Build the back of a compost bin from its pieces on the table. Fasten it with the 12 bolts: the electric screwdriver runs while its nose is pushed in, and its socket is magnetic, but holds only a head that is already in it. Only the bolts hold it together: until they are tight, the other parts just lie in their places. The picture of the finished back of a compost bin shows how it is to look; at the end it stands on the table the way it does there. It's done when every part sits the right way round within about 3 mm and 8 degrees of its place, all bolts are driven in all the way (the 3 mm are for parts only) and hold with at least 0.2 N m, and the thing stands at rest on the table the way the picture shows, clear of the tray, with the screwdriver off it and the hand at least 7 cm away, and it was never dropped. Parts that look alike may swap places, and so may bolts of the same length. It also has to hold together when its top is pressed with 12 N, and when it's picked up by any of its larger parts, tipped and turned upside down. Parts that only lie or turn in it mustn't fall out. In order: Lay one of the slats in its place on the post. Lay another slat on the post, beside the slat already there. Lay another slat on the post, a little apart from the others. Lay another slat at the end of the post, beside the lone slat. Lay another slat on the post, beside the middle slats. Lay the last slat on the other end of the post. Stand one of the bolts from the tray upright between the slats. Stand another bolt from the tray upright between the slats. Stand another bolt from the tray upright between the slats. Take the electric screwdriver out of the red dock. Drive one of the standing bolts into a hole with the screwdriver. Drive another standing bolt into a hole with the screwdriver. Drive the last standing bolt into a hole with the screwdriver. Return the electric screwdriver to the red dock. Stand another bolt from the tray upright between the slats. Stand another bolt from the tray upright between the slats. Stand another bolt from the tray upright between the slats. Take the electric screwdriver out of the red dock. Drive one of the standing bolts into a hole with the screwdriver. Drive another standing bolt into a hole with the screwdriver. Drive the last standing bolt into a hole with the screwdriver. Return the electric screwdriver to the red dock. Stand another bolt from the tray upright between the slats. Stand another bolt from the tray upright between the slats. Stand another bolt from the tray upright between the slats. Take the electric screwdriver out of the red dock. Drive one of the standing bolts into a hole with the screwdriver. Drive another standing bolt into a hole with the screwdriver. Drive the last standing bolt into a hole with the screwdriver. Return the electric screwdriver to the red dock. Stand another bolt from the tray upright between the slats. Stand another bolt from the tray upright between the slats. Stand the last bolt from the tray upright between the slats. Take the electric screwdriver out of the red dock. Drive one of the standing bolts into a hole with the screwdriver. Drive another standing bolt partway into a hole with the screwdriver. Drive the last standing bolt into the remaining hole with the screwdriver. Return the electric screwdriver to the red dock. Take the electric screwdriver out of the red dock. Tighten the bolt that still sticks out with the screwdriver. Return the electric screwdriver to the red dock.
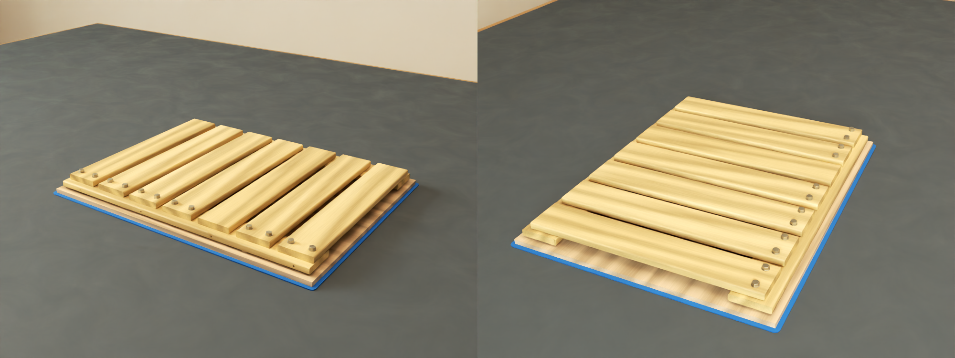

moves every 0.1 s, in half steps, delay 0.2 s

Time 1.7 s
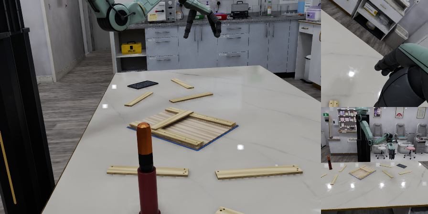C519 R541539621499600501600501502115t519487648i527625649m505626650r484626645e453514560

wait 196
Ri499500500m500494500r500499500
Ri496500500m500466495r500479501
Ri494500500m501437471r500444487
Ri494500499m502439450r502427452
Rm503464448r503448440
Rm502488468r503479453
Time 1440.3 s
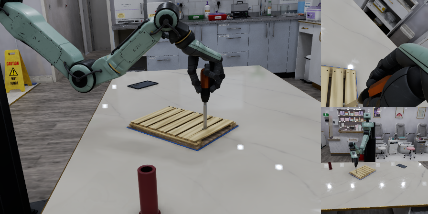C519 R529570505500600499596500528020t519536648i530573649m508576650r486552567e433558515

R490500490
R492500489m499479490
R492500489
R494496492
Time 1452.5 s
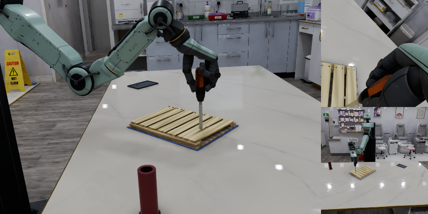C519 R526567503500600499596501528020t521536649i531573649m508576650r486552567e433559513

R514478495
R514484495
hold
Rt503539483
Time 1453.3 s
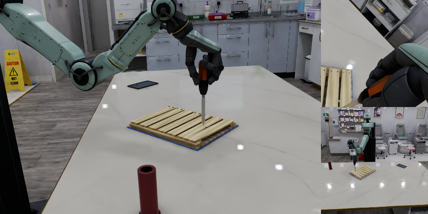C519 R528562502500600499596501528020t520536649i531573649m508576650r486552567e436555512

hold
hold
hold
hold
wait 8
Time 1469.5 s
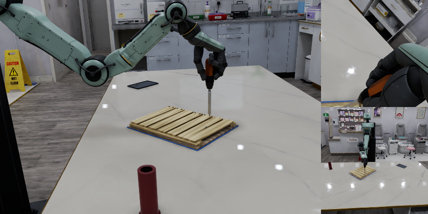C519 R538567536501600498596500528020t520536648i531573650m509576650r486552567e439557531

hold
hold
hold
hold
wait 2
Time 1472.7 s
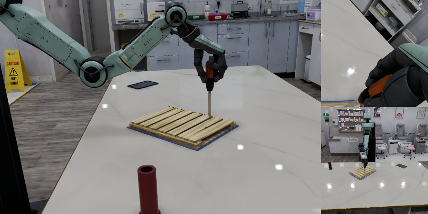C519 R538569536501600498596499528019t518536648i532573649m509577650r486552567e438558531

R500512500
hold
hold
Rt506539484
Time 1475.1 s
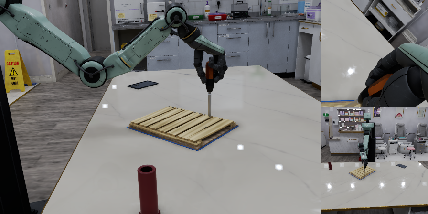C519 R538570536501600498596500528019t521537648i532573649m509576649r486552567e438558531

hold
R500510500
Rt503538483
R500512500
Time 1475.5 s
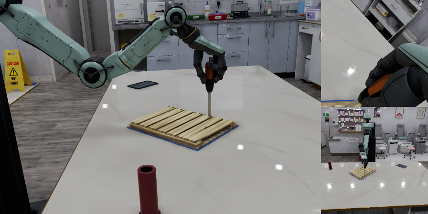C519 R538570536501600498596499528019t521537648i532573649m509576649r486552567e438559531

hold
hold
hold
Rt503538484
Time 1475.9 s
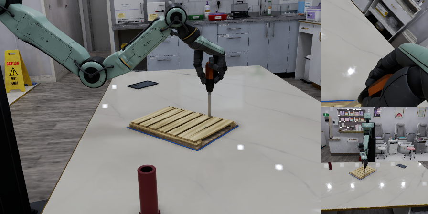C519 R538570536501600498596499528019t521537648i532573649m509576649r486552567e438559531

hold
Rt518538484i497490496m497474488
R499512496498502501500t523539484i497493497m496474488
Ri497490496
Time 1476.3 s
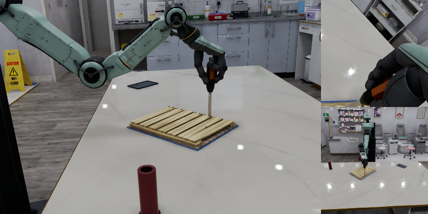C519 R538570537501600498596499529016t506538646i531567648m511578649r486552567e438559531

Rt513539484i496486495m497475489
Rt507538484i496482494m500479490
Rt503538484
Rt501537484
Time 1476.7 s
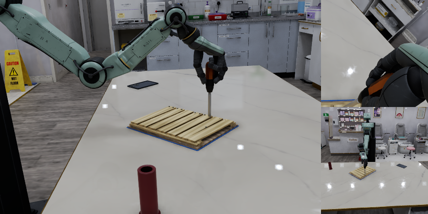C519 R538570536501600497596499528019t525537648i531575650m507575649r486552567e438559531

Ri497480493
Rt500537484
hold
hold
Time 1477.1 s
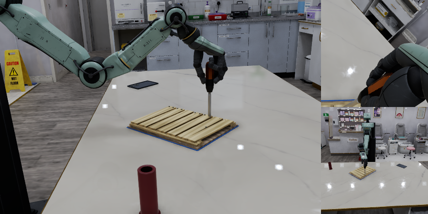C519 R538570536501600497596499528018t525537648i531575650m506575649r486552567e438559531

Rt500537484
hold
hold
hold
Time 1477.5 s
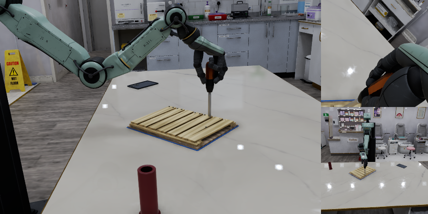C519 R538570536501600497596499528018t523537648i531575650m506575649r486552567e438559531

hold
Rt501537484
hold
hold
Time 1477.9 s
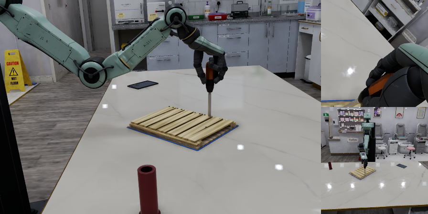C519 R538570536501600497596499528018t522537648i531574650m506575649r486552567e438559531

hold
hold
hold
hold
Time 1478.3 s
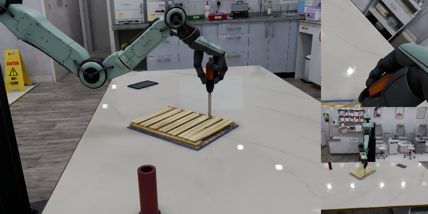C519 R538570536502600497596499528018t520537648i531574650m506576649r486552567e438559531

hold
Rt502537485
hold
hold
Ri497483493
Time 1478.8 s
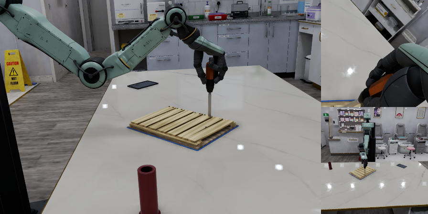C519 R538570536502600497596499528018t519537648i531573649m506576649r486552567e438559531

R500512500
Rt505538484
hold
Ri496484494
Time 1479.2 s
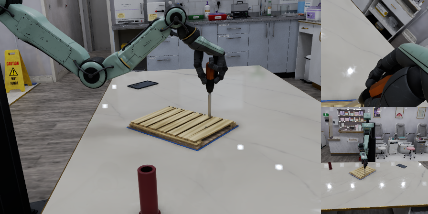C519 R538571536501600497596499528018t517537648i532572649m506576649r486552567e438559531

hold
Rt506538484
hold
hold
hold
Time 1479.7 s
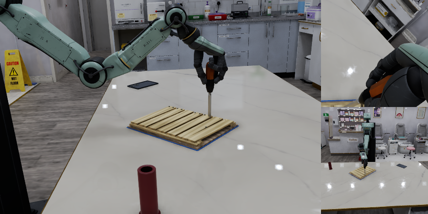C519 R538571536501600497596499528018t517537648i531572649m506576649r486552567e438559531

hold
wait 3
Rt507538484
hold
R500508500
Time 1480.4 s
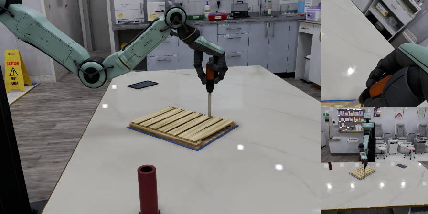C519 R538571536501600497596499528018t517537648i531572649m506576649r486552567e438559531

R500498500i497483493
R500486500
R500478500
R500468500i497482493
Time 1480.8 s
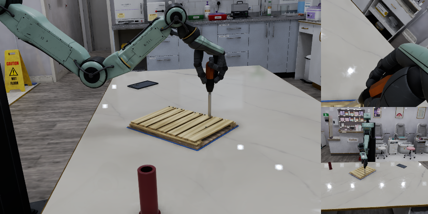C519 R538570536501600497596500528019t518537648i531573649m506576649r486552567e438558531

R497466500
R497474492
R497484477
R496490458
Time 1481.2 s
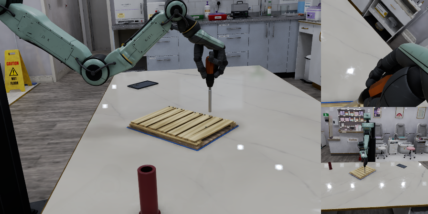C519 R538564536501600497596500528018t519537648i532573649m506575649r486552567e440556531

R492494436
R487496424
R487498420499500498500i496482493
R489500426
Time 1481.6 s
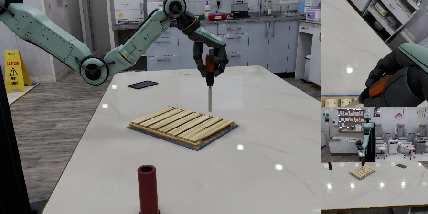C519 R537562525501600497596500528018t519537648i532573649m506575649r486552567e440555524

R488504438
R492508456
R496516478
R500516493
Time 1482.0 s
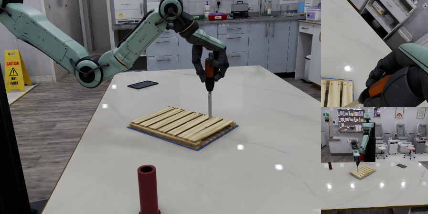C519 R534563510502600497596499528019t519537648i531573649m506575649r486552567e438555517

R500508500
hold
R498498501
hold
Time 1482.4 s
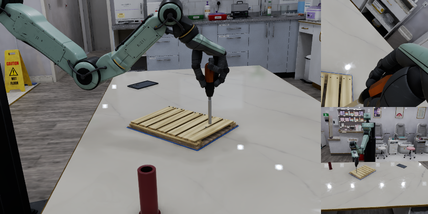C519 R534566508501600497596499528019t519537648i531573649m506575649r486552567e437556517

hold
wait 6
Ri496481493
hold
hold
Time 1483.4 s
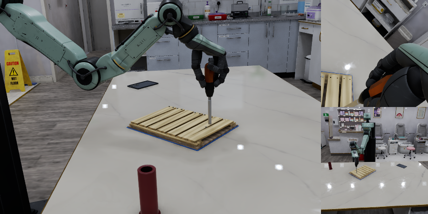C519 R534566508502600497596499528019t519537648i531573649m506575649r486552567e437556517

Ri497481492
hold
hold
hold
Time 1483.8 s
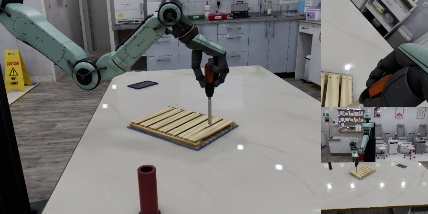C519 R534566508502600497596499528019t519537648i531573649m506575649r486552567e437556517

hold
hold
hold
hold
Ri496481492
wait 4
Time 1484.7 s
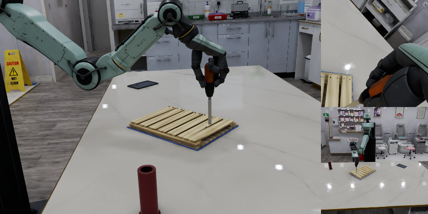C519 R534566508502600497596499528019t519536648i530573649m506575649r486552567e437556517

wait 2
R501502502t505538484
R505510504
R506512505
R504510502
R501508502
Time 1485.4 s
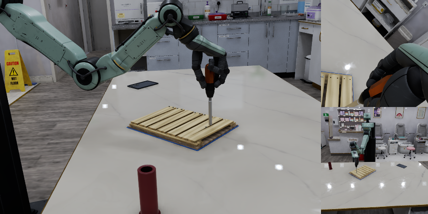C519 R535568509502600497596499528019t518536648i530573649m506575649r486552567e437557517

R500506500
R500502500
R500500500
R500500500
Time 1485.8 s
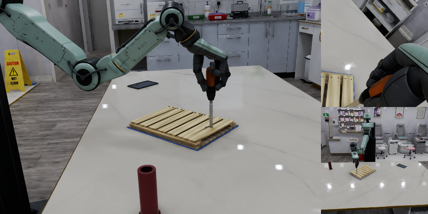C519 R535570509501600497596499528019t518536648i530573649m506575649r486552567e436557517

hold
hold
R500502500
hold
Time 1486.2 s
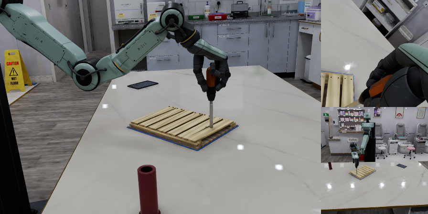C519 R535570509502600497596499528019t518537648i530573649m506575649r486552567e436557517

hold
hold
hold
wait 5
Ri497480492
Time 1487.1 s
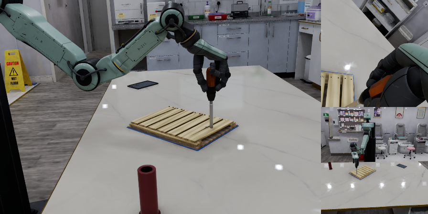C519 R535570509502600497596499528019t518537648i530573649m506575649r486552567e436557517

hold
hold
hold
hold
hold
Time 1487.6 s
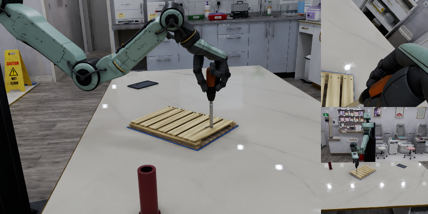C519 R535570509502600497596499528019t518536648i530573649m506575649r486552567e436557517

hold
hold
Rt505538484
hold
hold
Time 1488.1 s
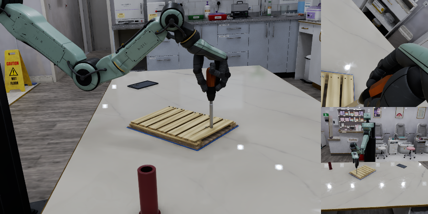C519 R535570509502600497596499528019t518537648i530573649m506575649r486552567e436557517

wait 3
R497500502
R492498506
R490498507m501480491
R492498509
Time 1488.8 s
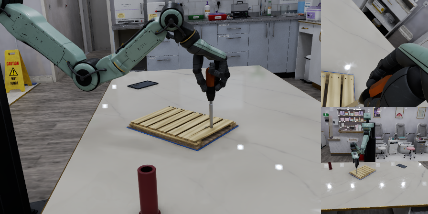C519 R534570510502600497596499528019t518537648i530573649m506575649r486552567e436558518

R492498506
R488498501
R488498494
R487498490502500499500
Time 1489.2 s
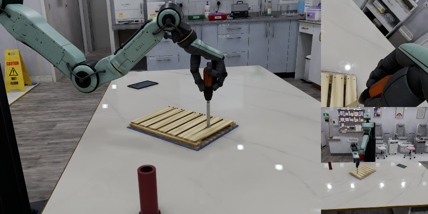C519 R532570511502600497596499528019t517537648i530573649m506576649r486552567e435559518

R489498488
R490498490
R490498490t506538484
R489498488
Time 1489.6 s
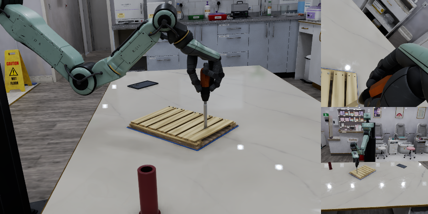C519 R530570508502600497596498528019t517537648i530573649m506576650r486552567e433561517

R488498487
R488498487
R489498488
R490498490
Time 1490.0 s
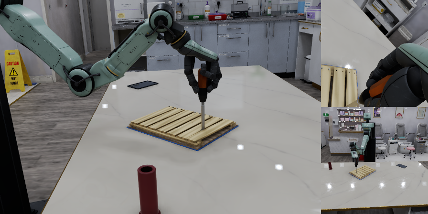C519 R527570506502600497596498528019t517537648i530573649m506576650r486552567e431562516

R491496492
R494492492t507538484
R498484494m501479490
R501476494
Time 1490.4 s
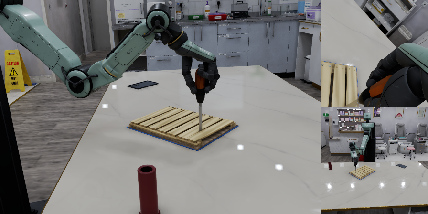C519 R525569504502600497596498528019t518537648i530573649m506576650r486552567e431562515

R503472490498500501500
R502470486i496479492m499480491
R500474487
hold
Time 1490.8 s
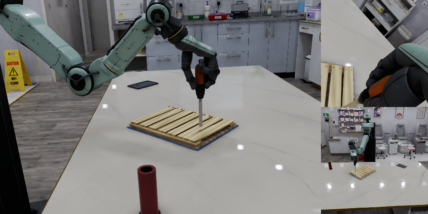C519 R526564501502600497596499528019t519536648i530573649m508576650r486552567e433559513

R500496500i497479491m500480490
hold
Rt505538484
hold
